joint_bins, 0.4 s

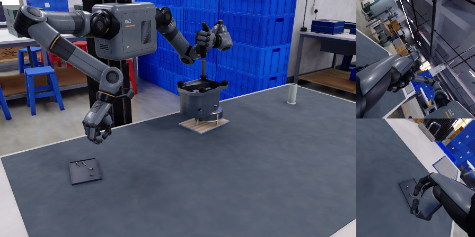R joints 6 102 -40 126 54 -77 137, 402 -490 101, 0 10 -99, -1 -99 -10, 1, tips 17 34 107, 25 59 109, 6 44 75, -13 40 67. L joints 6 38 1 127 136 -67 37, 376 67 400, -69 -70 21, -72 70 -5, 0, tips 70 -94 79, 24 -33 67, 6 -31 61, -12 -30 56. Torso joints 656. Base. Camera 1235 -1138 613, -56 73 -39, 79 61 0

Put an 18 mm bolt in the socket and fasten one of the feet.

134 92 108 90 113 106 159 3 128 128 128 128 128 128 128 128 128 128 128 128 126 127 127 127 127 126 125 0 128 128 128 128 128 128 128 128 128 128 128 128 131 128 128 128
